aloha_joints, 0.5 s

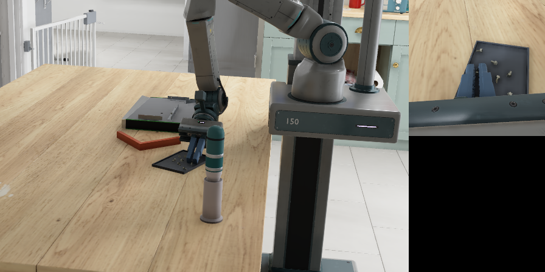R joints 70 57 -7 135 117 71 -10, 325 -318 18, 87 -11 -48, -12 -99 1, 6. Torso joints 505. Base. Camera 1964 -151 581, -95 -8 -29, -10 99 4
[1.214, 0.986, -0.114, 2.364, 2.047, 1.241, -0.169, 0.05, 0.505, 0.000, 0.000, 0.000]

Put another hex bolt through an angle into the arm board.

[1.209, 0.904, -0.123, 2.401, 2.029, 1.202, -0.104, 0.00, 0.505, 0.000, 0.000, 0.000]
